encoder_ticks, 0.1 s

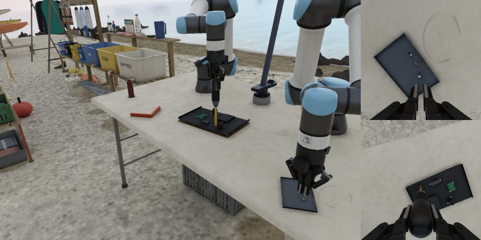R joints 39 20 82 101 90 54, 460 83 241, 0 0 -100, -26 -97 0, 36. L joints -32 23 107 129 90 -32, 611 606 63, 0 -1 -100, 0 100 -1, 8. Camera 1263 898 590, -54 -73 -41, -79 61 -6
2497,2277,2977,3203,3073,2668,36,1684,2309,3263,3519,3069,1683,8

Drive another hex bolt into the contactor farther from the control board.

2499,2278,2979,3205,3074,2669,21,1684,2308,3263,3519,3069,1683,9
